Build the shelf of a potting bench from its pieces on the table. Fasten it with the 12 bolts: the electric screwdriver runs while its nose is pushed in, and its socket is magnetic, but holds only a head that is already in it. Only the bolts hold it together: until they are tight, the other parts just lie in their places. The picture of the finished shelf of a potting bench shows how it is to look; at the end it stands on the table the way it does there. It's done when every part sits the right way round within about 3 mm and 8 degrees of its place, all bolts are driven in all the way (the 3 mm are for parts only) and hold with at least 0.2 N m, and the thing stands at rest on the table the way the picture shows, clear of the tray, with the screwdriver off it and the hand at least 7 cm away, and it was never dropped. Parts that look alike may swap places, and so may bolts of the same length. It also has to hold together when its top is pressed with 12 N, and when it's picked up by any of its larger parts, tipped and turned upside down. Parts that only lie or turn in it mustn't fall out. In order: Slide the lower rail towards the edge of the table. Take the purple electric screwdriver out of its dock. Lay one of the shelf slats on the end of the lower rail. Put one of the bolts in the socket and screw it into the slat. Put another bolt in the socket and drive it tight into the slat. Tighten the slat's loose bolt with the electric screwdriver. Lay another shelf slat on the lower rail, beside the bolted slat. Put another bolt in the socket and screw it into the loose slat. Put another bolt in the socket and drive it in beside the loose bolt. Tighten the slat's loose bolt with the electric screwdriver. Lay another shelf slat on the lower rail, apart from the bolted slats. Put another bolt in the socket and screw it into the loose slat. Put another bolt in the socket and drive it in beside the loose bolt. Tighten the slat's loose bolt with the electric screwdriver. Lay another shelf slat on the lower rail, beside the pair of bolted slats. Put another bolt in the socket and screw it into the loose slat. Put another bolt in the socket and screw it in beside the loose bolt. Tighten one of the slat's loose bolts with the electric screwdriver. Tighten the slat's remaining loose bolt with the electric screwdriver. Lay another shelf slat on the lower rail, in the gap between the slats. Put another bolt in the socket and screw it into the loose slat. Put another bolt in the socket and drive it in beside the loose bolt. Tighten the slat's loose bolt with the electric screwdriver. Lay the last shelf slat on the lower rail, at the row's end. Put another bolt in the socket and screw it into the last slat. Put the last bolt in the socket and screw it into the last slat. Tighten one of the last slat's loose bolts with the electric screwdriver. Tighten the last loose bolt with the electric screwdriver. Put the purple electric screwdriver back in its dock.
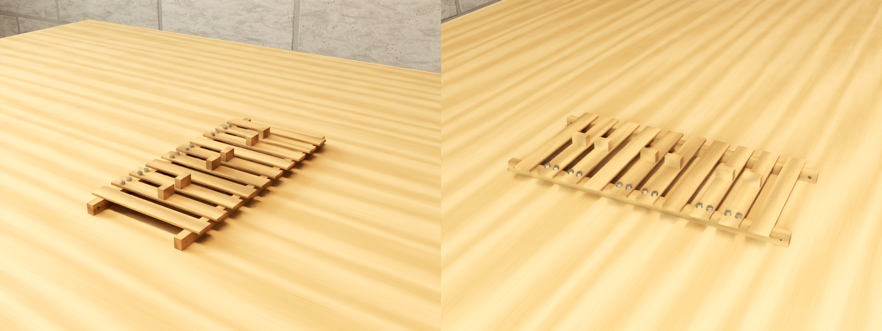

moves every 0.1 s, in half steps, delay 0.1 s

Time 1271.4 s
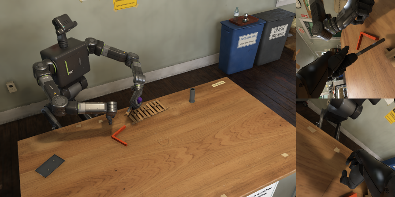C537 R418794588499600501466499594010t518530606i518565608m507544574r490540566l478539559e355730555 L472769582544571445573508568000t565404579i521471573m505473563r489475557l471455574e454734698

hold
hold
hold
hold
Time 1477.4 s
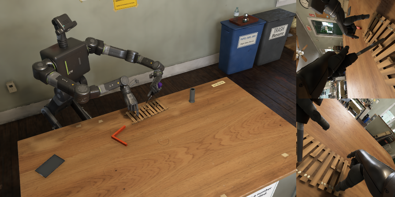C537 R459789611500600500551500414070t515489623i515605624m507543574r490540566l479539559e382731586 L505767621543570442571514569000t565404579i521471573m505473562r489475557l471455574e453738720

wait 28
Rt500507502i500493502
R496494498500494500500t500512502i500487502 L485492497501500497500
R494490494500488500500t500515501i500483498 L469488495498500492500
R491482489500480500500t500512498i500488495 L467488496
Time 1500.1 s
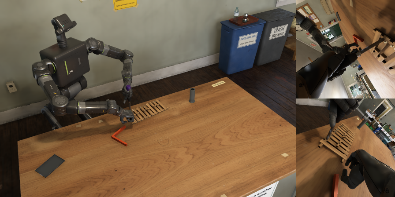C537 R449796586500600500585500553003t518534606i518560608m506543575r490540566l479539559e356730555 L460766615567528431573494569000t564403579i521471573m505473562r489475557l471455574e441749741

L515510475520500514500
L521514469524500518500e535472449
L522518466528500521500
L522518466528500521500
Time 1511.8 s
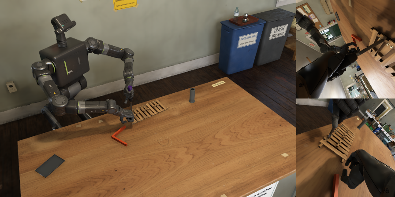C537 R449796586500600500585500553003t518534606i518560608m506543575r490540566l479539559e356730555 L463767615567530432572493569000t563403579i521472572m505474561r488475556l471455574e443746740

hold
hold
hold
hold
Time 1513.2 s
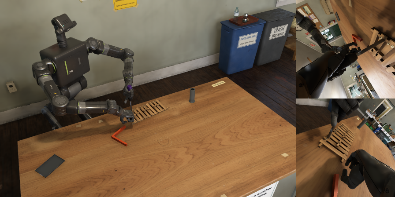C537 R449796586500600500585500553003t518534606i518560608m506543575r490540566l479539559e356730555 L462766616567529432573493568000t564403579i521471573m505473562r488475557l471455574e442747741

hold
L497496502
hold
hold
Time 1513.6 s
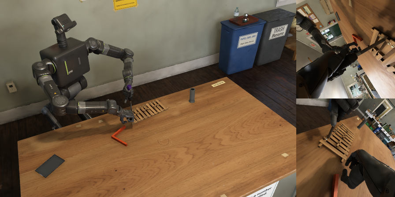C537 R449796586500600500585500553003t518534606i518560608m506543575r490540566l479539559e356729555 L462766616567528432573493568000t564404579i521471573m505473562r489475557l471455574e442747742

hold
hold
hold
hold
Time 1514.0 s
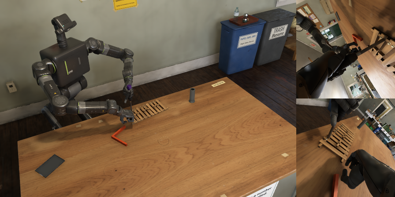C537 R449796586500600500585500553003t518534606i518560608m506543575r490540566l479539559e356729555 L462766616567528432572493569000t564404579i521471573m505473562r489475557l471455574e441747742

hold
hold
hold
hold
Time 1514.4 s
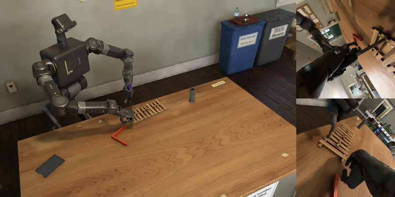C537 R449796586500600500585500553003t518534606i518560608m506543575r490540566l479539559e356729555 L462766616567528432572493569000t564404579i521471573m505473562r489475557l471455574e441747742

L501498497502500503500
L505500493506500506500e515486489
L512504484511500512500
L519510477517500518500
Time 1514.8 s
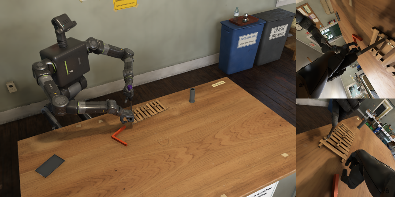C537 R449796586500600500585500553003t518534606i518560608m506543575r490540566l479539559e356730555 L463766615567531432573493568000t564404579i521471573m505473562r489475557l471455574e442746741

L526514473520500523500e535466457
L528516472523500524500
L530520471524500525500
L530522471524500525500
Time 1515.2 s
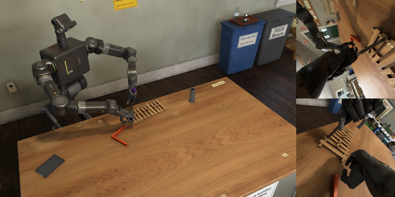C537 R449796586500600500585500553003t518534606i518560608m506543575r490540566l479539559e356729555 L468770610561549438574494568000t564404579i521471573m505473562r489475557l471455574e449740734

L529522474522500526500
L524524477520500523500
L518522480518500519500
L513516486514500513500
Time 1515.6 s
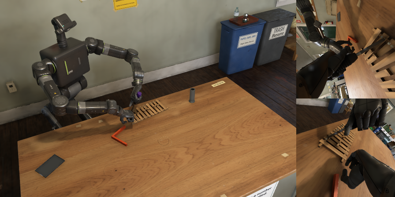C537 R449796586500600500585500553003t518534606i518560608m506543575r490540566l479539559e356729555 L473775606550568447574497567000t564404579i521471573m505473562r489475557l471455574e452738722

L507506492507500508500
L501492497e505490493
L498476501
L498458501
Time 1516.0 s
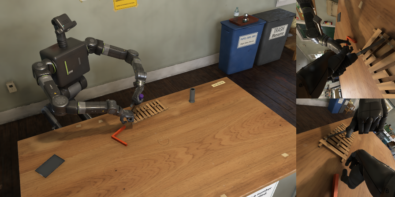C537 R449796586500600500585500553003t518534606i518560608m506543575r490540566l479539559e356729555 L475777604546574450575498566000t564404579i521471573m505473562r489475557l471455574e453737717

L497456499
L499460498
L500472500
L498484501
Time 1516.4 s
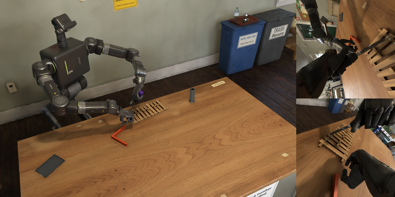C537 R449796585500600500585500553003t518534606i518560608m506543575r490540566l479539559e356729555 L475770604547573450575498567000t564404579i521471573m505473562r489475557l471455574e455734718

hold
hold
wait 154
R490492494500502500500
R477486484500504500500
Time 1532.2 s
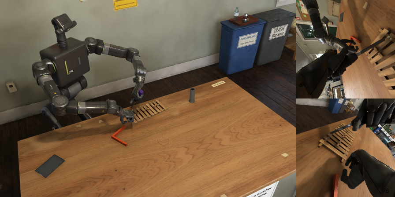C537 R449796586500600500585500553003t518534606i518560608m506543575r490540566l479539559e356729555 L475769604547573450575498567000t564404579i521471573m505473562r489475557l471455574e455734718

R457472465500508500500
R440462449500512500500
R427456438500514500500
R421456435500514500500e415468457
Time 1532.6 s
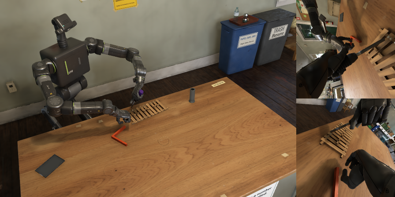C537 R442792580500600500587500549003t518534606i518560608m506543575r490540566l479539559e348727550 L475769604547573450575498567000t564404579i521471573m505473562r489475557l471455574e455734718

R420454433501514502500
R421450435501516502500
R422450434501516502500 L498498501503500501500
R424454433500516500500
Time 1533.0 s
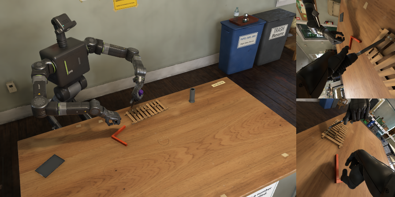C537 R427783567500600500592500540003t518534606i518560608m506543575r490540566l479539559e331720542 L475769604547573450575498567000t564404579i521471573m505473562r489475557l471455574e455733718

R426460432500514500500e418472485
R426462432500514500500
R427460434501514502500
R426452432501516502500
